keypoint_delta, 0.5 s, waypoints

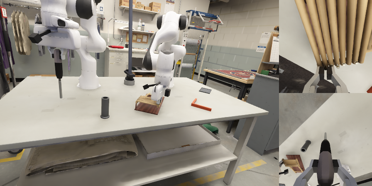R -329 98 640, 0 100 0, -96 0 29, 27. L 146 327 809, 0 100 0, 45 0 89, 5. Camera 406, 3 33 94, 100 -10 0

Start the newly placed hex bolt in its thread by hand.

R500499500474500508526500492 L500501500520500477483500523
